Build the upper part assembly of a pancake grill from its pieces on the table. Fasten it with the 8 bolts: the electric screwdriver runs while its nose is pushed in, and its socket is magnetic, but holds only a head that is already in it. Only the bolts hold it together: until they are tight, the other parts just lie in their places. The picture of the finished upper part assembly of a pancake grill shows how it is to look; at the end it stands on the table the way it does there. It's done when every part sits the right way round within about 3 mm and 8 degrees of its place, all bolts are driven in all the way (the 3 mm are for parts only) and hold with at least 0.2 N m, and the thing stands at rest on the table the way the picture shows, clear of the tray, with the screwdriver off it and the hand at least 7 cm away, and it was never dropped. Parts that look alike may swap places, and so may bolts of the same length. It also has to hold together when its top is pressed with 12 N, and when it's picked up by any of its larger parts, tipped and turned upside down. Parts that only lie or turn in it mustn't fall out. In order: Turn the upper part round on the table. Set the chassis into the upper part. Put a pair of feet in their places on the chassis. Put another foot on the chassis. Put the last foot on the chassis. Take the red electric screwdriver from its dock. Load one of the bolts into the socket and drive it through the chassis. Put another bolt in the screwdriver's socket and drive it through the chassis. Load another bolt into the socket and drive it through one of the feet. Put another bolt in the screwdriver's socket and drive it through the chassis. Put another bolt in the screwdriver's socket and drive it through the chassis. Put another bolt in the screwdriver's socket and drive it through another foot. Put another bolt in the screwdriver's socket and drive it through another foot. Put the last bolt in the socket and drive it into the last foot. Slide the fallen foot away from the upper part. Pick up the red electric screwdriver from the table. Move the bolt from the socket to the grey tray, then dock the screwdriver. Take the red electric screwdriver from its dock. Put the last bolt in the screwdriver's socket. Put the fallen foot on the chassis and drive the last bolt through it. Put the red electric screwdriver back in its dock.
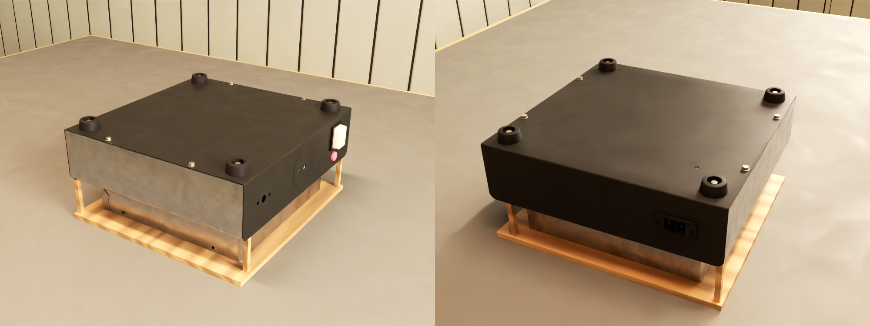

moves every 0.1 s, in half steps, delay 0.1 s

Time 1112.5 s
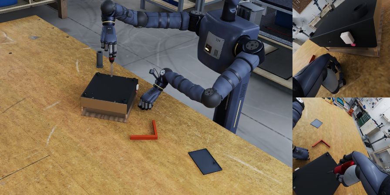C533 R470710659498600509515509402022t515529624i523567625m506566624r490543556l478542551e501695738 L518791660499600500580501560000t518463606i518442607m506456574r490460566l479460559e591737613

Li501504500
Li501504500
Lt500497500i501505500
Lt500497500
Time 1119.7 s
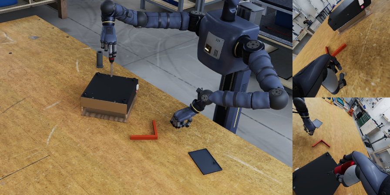C533 R470710659498600509515509402022t515529623i523566625m506566624r490543556l478542551e501695738 L560783613501600499600499496003t518466606i518440608m506456574r490460566l479461559e655713582

L501498498502566501500
L500498500502566501500
L500500500500566500500
L498500499500570500500
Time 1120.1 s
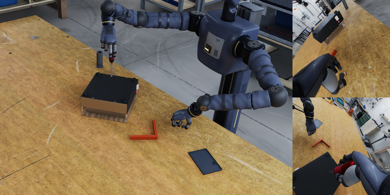C533 R470710659498600509515509402022t515529623i523566625m506566624r490543556l478542551e501694738 L560783613501600500586499450003t518466606i518440608m506456574r490460566l479461559e653709582

L499500502502568501500e468530504
L499498502502552501500
L501500502500538500500
L500498500500534500500
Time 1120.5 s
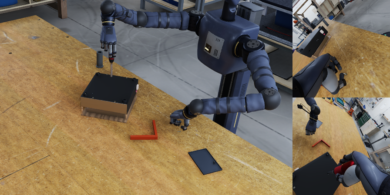C533 R470710659498600509515509402022t515529623i523566625m506566624r490543556l478542551e501694738 L559783613500600500557500418003t518466606i518440608m506456574r490460566l479461559e647714582

L500500500501532498500
L500500500501532498500
L499500502501532498500
L496500501499530496500
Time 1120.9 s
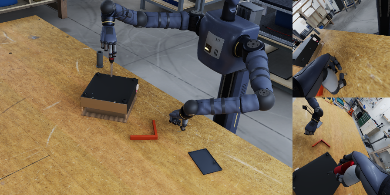C533 R470710659498600509515509402022t515529623i523566625m506566624r490543556l478542551e501694738 L559783613501600501536500407003t518466606i518440608m506456574r490460566l479461559e641715582

L494500500500530494500
L493500502500532494500
L493500502500530492500
L489500503501524488500
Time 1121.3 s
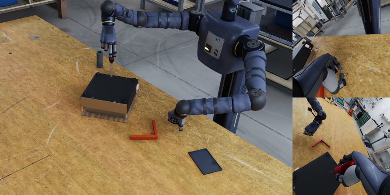C533 R470710659498600509515509402022t515529623i523566625m506566624r490543556l478542551e501694738 L558783613505600500513500401003t518466606i518440608m506456574r490460566l479461559e632717584

L487500503500518485500
L487500503500514485500
L487502503500514485500
L482502503500516484500
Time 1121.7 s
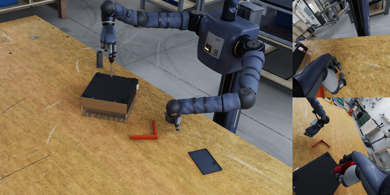C533 R470710659498600509515509402022t515529623i523566625m506566624r490543556l478542551e501694738 L556783613515599500500500400003t518466606i518440608m506456574r490460566l479461559e622717586

L481500503499516481500e435496526
L484498504498512485500
L491498502498506491500
L498500501499502496500
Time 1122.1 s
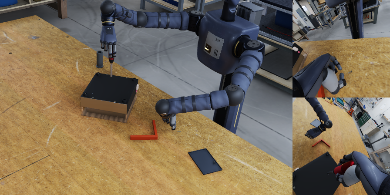C533 R470710659498600509515509402022t515529623i523566625m506566624r490543556l478542551e501694738 L553783614527596497490500401003t518466606i518440608m506456574r490460566l479461559e610717591

hold
L500500500
hold
hold
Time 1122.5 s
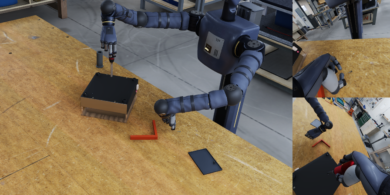C533 R470710659498600509515509402022t515529623i523566625m506566624r490543556l478542551e501694738 L553783614528596497489500401003t518466606i518440608m506456574r490460566l479461559e608717592

Rm500492496
hold
hold
Rt502518495m500492497
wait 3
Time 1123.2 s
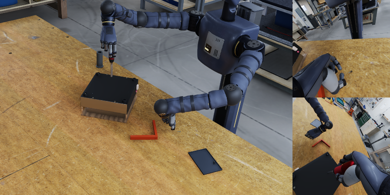C533 R470710659498600509515509402022t515529624i523566625m506566624r490543556l478542551e501694738 L553783614528596497489500401003t518466606i518440608m506456574r490460566l479461559e608717592

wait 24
Rt501518494
L504502499
L508506500500502500500
L513512499500504500500
L517516498500506500500
L519520497500508500500
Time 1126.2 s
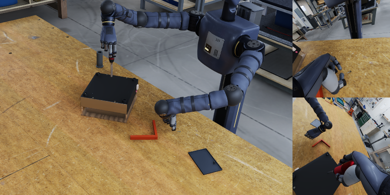C533 R470710659498600509515509402022t515529624i523566625m506566624r490543556l478542551e501694738 L554785614528596497488500401003t518466606i518440608m506456574r490460566l479461559e609718592

L519522497500506500500
L517520498500504500500
L511518499500504500500
L504514499
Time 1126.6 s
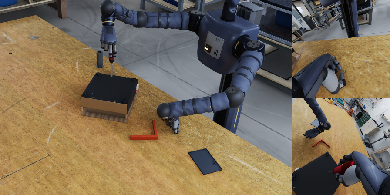C533 R470710659498600509515509402022t515529624i523566625m506566624r490543556l478542551e501694738 L558789613528596496484500401003t518466606i518440608m506456574r490460566l479461559e611720591

L502510501
hold
L502506501
Li500501500
hold
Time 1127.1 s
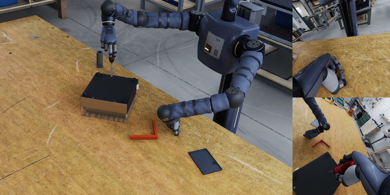C533 R470710659498600509515509402022t515529624i523566625m506566624r490543556l478542551e501694738 L558791613527596495483500402003t518466606i518440608m506456574r490460566l479461559e611721592

hold
Lt499500500
hold
Lt499500501
Lt499496500i500505500
hold
L502506501t500496500
Li501505500
hold
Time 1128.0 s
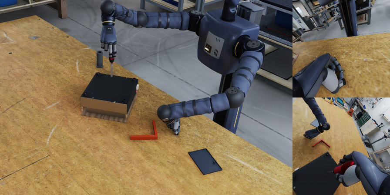C533 R470710659498600509515509402022t515529624i523566625m506566624r490543556l478542551e501694738 L558791613527596495483500402000t518463606i519444608m507456574r490460566l479461559e611721592

Lt500498500i501504500
Lt500498500
Lt500497500i500502500
hold
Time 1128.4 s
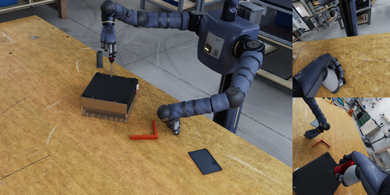C533 R470710659498600509515509402022t515529624i523566625m506566624r490543556l478542551e501694738 L558791613527596495483500402000t518462606i520448607m506456574r490460566l479461559e611721592

Lt500496500
Lt500499499i500502499r500500499
L502504501t500495497i501506497m500500497r500500497l500500498
L501502502t501492495i502509494
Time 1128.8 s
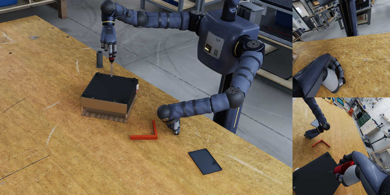C533 R470710659498600509515509402022t515529624i523566625m506566624r490543556l478542551e501694738 L558791613527596495483500402000t518461606i519448608m506456574r490460566l479461559e611721592

Rm500493498 L502496501i502508495m500500497r500500497l501500497
L502488501i502508495m500500497r500500497
L500482500m500500497l501499497
Rm500492497 L499482502m500500497r500500497
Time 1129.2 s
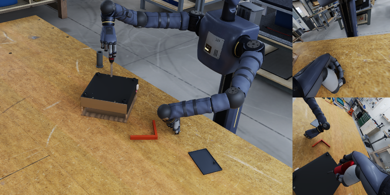C533 R470710659498600509515509402022t515529624i523566625m506566624r490543556l478542551e501694738 L558789613528596495483500402000t518461606i519449607m507456570r491460562l480461556e611721591

L500484500m500500497r500500497l500500498
L500488500m500500497l500500498e501488496
Lm500500497r499499497l500500498
Lm500500497
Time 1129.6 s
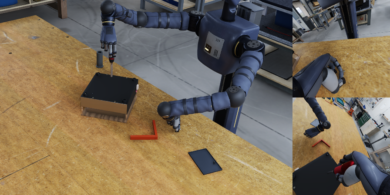C533 R470710659498600509515509402022t515529624i523566625m506566624r490543556l478542551e501694738 L558787613527596495483500402000t518461606i519449607m507456566r491460559l479460553e611719591

Lm500500497l500499499
Lm500499498r500499499l500499499
hold
Lr500499499l500499499
Lt501490495i502510494r500499499
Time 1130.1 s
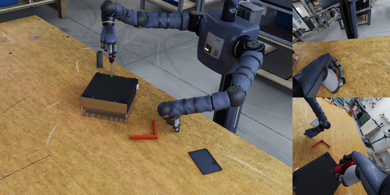C533 R470710659498600509515509402022t515529624i523566625m506566624r490543556l478542551e501694738 L558787613528596495483500401000t518461606i519449607m507455563r490459557l479459552e611718590

L499496502503498497500t501489494i502511493
L497494503504494493500t501488493r500498499
L494490507508490488500i502511492
L492484508509486484500
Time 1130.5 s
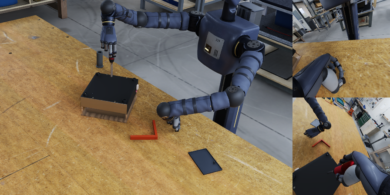C533 R470710659498600509515509402022t515529624i523566625m506566624r490543556l478542551e501695738 L558786614531595498486503401000t518461606i520449608m507455563r490457556l478458551e610719591

L489480509512482478500
L489478511513480475500
L489476511514478473500
L489474509516478473500
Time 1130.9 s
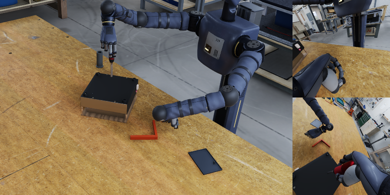C533 R470710659498600509515509402022t515529624i523566625m506566624r490543556l478542551e501695738 L556781616546588512501513401000t518461606i520449608m507455563r490457556l478458551e605721594

L491476510516478473500
L491480510514478473500
L489480509514478473500
R504498501 L489480509516480473500
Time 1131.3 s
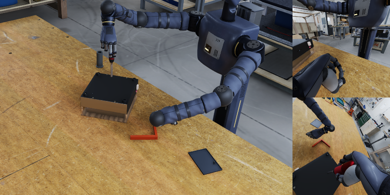C533 R470710659498600509515509402022t515529624i523566625m506566624r490543556l478542551e501695738 L554776619559575530521522405000t518461606i520449608m507455563r490457556l478458551e600723598

R514498495500496500500 L491480512516480473500
R528498489500494500500 L491480512514478473500e488508513
R549496480500488500500 L491478512514478473500
R565496474500484500500 L492478512516478473500
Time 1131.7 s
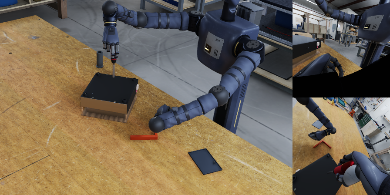C533 R474710658498600509518509402022t515529624i523566625m506566624r490543556l478542551e501695738 L552771622566558548540526412000t518461606i520449608m507455563r490457556l478458551e597726602

R581496468500482500500 L492478512516478473500
R593496465500480500500 L493478509516478473500
R597494462500478500500 L493478509516478473500e522524496
R596494462500476500500 L493478511516478473500
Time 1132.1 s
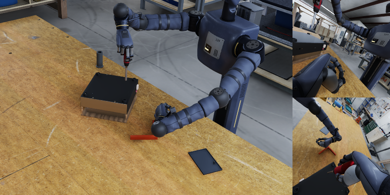C533 R492710651496600509532510406022t515529624i523566625m506566624r490543556l478542551e502697735 L550765625567538564559526423000t518461606i520449608m507455563r490457556l478458551e598729603

R595496464501476498500 L495480511514478473500e538534492
R594498466501478498500 L495480511514478473500
R595498464500478500500 L494478513516478473500e546536490
R596498462498478499500e517496459 L494478513516478473500e550538493
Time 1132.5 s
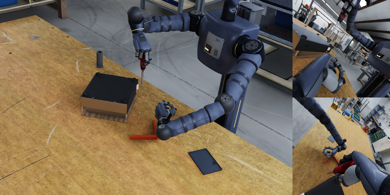C533 R512709643495600509548510413022t515529624i523566625m506566624r490543556l478542551e504699727 L548760628561517577575520437000t518461606i520449608m507455563r490457556l478458551e605735601

R594496461498478499500 L495480511516478471500t502488493e553540496
R594498461500478500500 L495480511516478471500e552538500
R589500464500478500500 L494480513516478473500e553536502
R579502470500482500500 L497480512513478477500e551530504
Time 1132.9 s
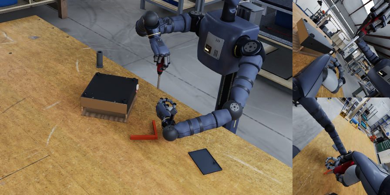C533 R532709634493600507562510422022t515529624i523566625m506566624r490543556l478542551e509698717 L547755631549496587587510452000t518461606i520449608m507455563r490457556l478458551e615743600

R560506477501486498500 L497484512510482480500e542528505
R544508485499490498500 L497488510509488484500
R523510492498494499500 L498494508507492491500e518520509
R507506496 L499496504503496497500
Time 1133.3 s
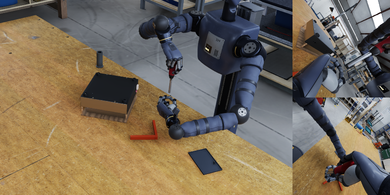C533 R544711630493600506569509428022t515529624i523566625m506566624r490543556l478542551e513698710 L545751633537484591593501462000t518461606i520449608m507455563r490457556l478458551e624749601

R500502500
hold
hold
hold
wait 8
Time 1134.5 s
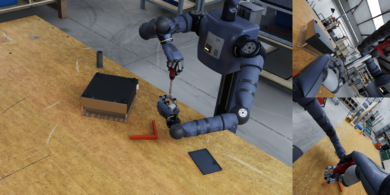C533 R544712630493600506569509429022t515529624i523566625m506566624r490543556l478542551e514699709 L545751633536483592593500463000t518461606i520449608m507455563r490457556l478458551e626750602

hold
hold
hold
hold
hold
hold
hold
hold
hold
Rt502518494
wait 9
Rt501518494
hold
hold
Li502511493
hold
hold
hold
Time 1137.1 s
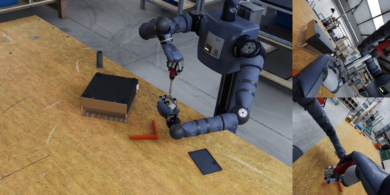C533 R544712630493600506569509429022t515529624i523566625m506566624r490543556l478542551e514699709 L545751633536483592593500463000t518461606i519449608m507455563r490457556l478458551e626750602

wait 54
Lt503483489i503515489
Lt504480486i504517487
Lt504479486i504518486
hold
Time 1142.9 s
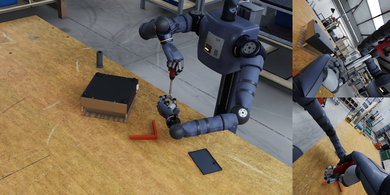C533 R544712630493600506569509429022t515529624i523566625m506566624r490543556l478542551e514699709 L545751633536483592593500463000t518461606i519449608m507455563r490457556l478458551e626750602

hold
hold
Lt504480485
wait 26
R501500502
R503502505
R502504507
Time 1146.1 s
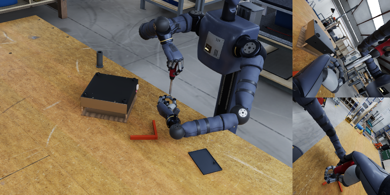C533 R544712630493600506569509429022t515529624i523566625m506566624r490543556l478542551e514699709 L545751633536483592593500463000t518460607i519449608m507455563r490457556l478458551e626750602

R504506509
R504508507
R503508505
R501506502500506500500
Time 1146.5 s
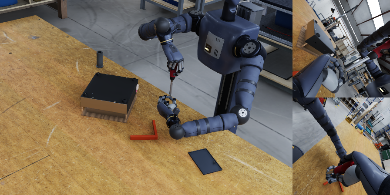C533 R545714631493600506569509429022t515529624i523566625m506566624r490543556l478542551e513700711 L545751633536483592593500463000t518460607i519449608m507455563r490457556l478458551e626750602

R501504502500512500500
R499502502500518500500
R499500502500526500500
R499500502500532500500
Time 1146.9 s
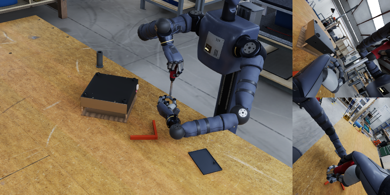C533 R545715631493600507563509423022t515530624i523566625m506566624r490543556l478542551e512701712 L545751633536483592593500463000t518460607i519449608m507455563r490457556l478458551e626750602

R500500500500534500500
R500500500500536500500
R500498500500538500500
R501498502500538500500
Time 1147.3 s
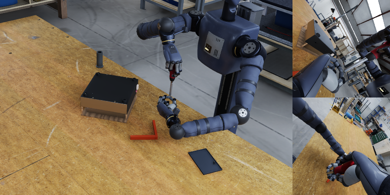C533 R545715631495600508542509410022t515529624i523566625m506566624r490543556l478542551e510701715 L545751633536483592593500463000t518460607i519449608m507455563r490457556l478458551e626750602

R501498502500536500500
R502500501500536500500
R500498500500538500500
R500496500500538500500
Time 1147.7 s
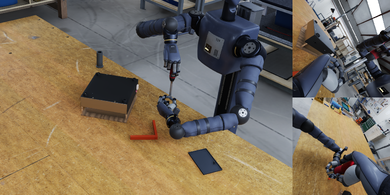C533 R545715632498600509516509402022t515529624i523566625m506566624r490543556l478542551e510699716 L545751633536483592593500463000t518460607i519449608m507455563r490457556l478458551e626750602

R500496500500536500500
R502496501499536502500
R501498502499536502500
R501498502500538500500e504482495
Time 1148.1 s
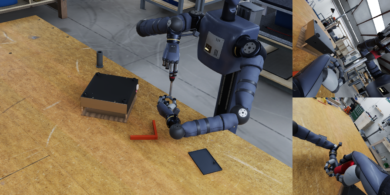C533 R545715632500600509488509401022t515529624i523566625m506566624r490543556l478542551e510697715 L545751633537483591593500463000t518460607i519449608m507455563r490457556l478458551e626750602

R500496500500538500500 Le501506502
R500496500500534500500
R502498501500530500500
R500496500500522500500e506482493
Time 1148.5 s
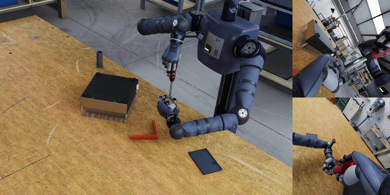C533 R545716632503600508462509408022t515529624i523566625m506566624r490543556l478542551e511694714 L545751633537483591593500463000t518460607i519449608m507455563r490457556l478458551e626751602

R502496501500516500500e502478499
Rt502518494
hold
R500500500500500500500
